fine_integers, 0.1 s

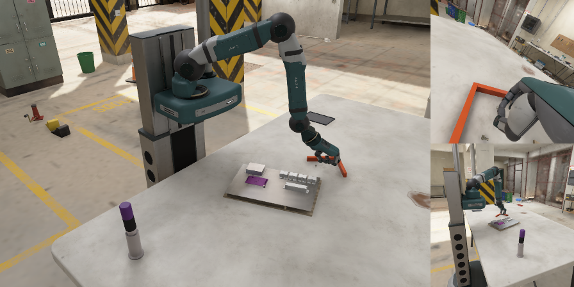R 443 367 22, -10 23 -97, 92 38 0, 0, tips 18 39 106, 19 52 108, 6 44 69. Base. Camera 1097 -777 815, -67 57 -48, 66 75 -4
44317,36667,2164,-16264,-24305,-2052,0,1781,3866,10599,1913,5156,10765,639,4418,6855,0,0,0

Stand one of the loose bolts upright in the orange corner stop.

44253,38360,2492,-15626,-25115,-2197,0,1793,4076,10507,1905,4975,10664,633,4425,6851,8,0,5
